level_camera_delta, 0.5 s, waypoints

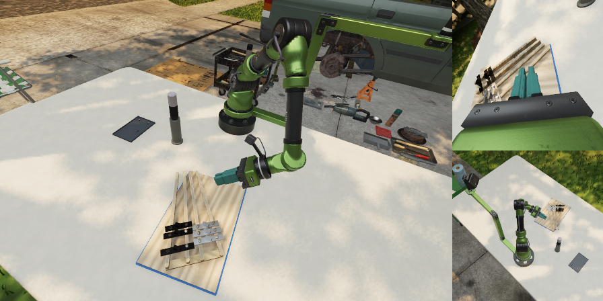R 21 492 384, -86 51 4, 22 29 93, 6. Camera 562, 6 69 72, 100 -8 0

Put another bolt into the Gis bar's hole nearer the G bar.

R468483462445544465494
